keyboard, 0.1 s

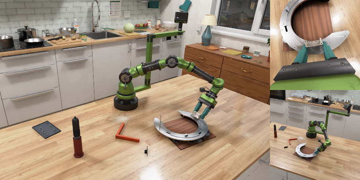R 406 687 1155, -52 79 -32, -52 0 85, 51. Camera 747, 1 42 91, 100 -3 0

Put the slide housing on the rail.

> f1 x10
